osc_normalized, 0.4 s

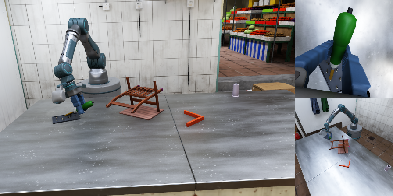R 669 -4 44, 14 32 -94, 97 -26 5, 25. Base. Camera 1924 324 534, -95 3 -32, 5 100 -3

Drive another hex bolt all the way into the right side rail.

[0.006, -0.017, 0.000, 0.000, 0.000, 0.000, 1.00, 0.000, 0.000, 0.000]
